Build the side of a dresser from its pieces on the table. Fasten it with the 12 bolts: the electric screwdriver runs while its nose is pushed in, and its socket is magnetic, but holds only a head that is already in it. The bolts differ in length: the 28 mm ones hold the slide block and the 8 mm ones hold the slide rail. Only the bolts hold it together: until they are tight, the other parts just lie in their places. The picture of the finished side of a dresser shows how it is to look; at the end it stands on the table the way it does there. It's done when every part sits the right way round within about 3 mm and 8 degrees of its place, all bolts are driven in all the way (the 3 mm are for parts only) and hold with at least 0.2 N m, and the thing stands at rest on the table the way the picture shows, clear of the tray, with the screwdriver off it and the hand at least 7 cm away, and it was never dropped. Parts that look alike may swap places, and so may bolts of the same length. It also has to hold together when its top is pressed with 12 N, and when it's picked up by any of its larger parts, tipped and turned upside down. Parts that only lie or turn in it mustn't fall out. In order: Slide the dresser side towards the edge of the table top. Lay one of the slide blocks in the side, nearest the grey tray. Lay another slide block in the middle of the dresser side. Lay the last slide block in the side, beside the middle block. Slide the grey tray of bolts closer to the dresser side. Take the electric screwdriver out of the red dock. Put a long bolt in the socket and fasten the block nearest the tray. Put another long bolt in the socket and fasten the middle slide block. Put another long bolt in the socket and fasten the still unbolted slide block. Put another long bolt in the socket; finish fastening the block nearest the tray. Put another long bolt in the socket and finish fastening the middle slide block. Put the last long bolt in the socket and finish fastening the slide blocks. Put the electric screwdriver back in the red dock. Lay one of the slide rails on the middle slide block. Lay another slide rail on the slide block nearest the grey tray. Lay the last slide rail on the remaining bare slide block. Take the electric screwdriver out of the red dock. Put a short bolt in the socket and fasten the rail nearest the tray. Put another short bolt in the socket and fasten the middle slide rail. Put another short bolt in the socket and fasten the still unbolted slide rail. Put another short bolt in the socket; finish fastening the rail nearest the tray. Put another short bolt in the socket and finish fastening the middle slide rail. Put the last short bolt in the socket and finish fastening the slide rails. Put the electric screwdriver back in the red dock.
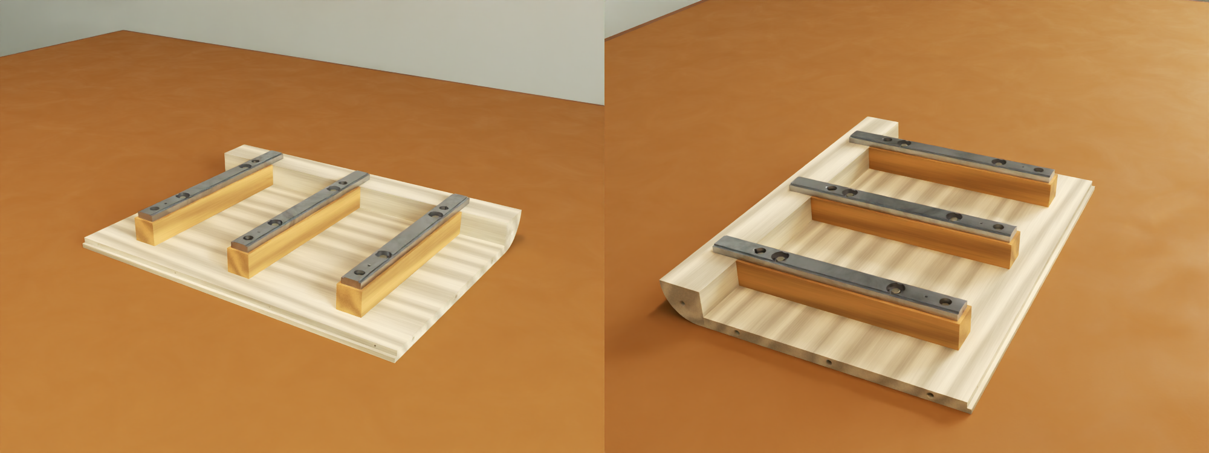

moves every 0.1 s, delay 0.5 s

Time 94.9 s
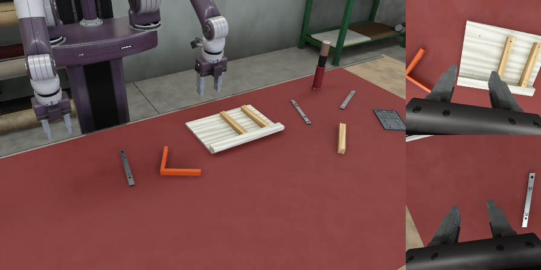C535 R393657470494599513588500547048e380554510 L507648522493599513588500548056e479550558

R499514501 L499514501
R500508501 L499509501
R500504500
hold
hold
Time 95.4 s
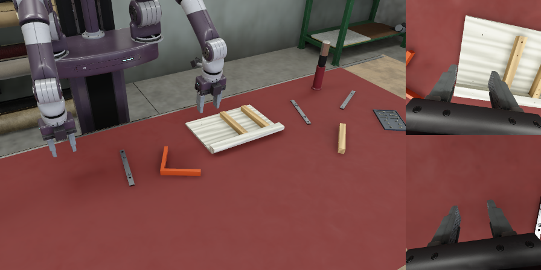C535 R394673470494599513588500547048e380569510 L508663522494599513588500548056e478565559

hold
hold
hold
B500502500
B500508500
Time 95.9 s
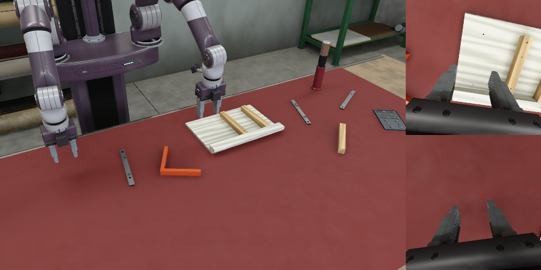C535 R393676470494599513588500547048e380571510 L507666522494599513588500548056e479566558

B500516500
B500524500
B500531501
R501498502 B500537501
B500543500
B500550500
B500555501
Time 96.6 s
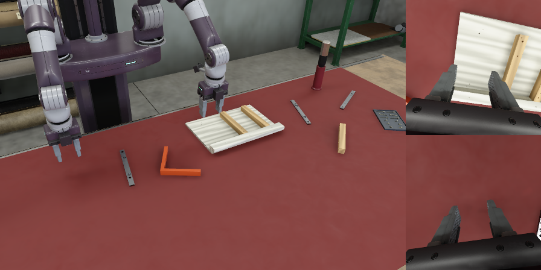C535 R399676473494599513588499547048e386571513 L513666525494599513588499548056e484566561

B500559501
B500563501
B500567501
B500569501
B500571501
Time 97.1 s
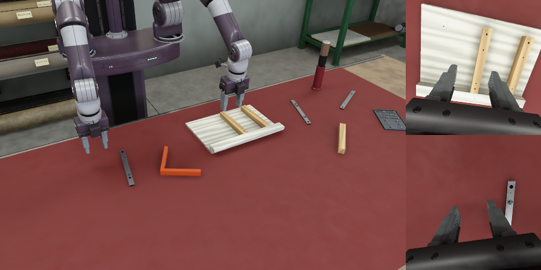C535 R421676485494599513588499548048e408570524 L535666537494599513588499548056e506566573

B500572501
B500572501
B500570501
B500568501
B500566500
